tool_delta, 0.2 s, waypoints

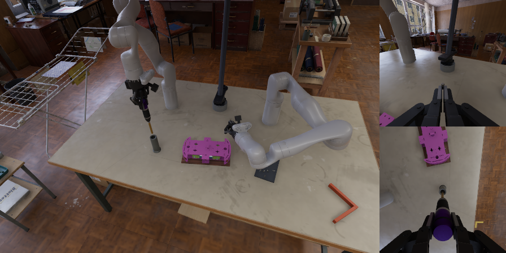R -265 605 800, 0 100 1, -33 1 -95, 31. L 162 816 844, -19 27 94, 98 0 20, 2. Camera 1712, -6 69 72, 100 8 0

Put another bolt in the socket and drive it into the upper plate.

R500500499500500500483 L494496509499505501498
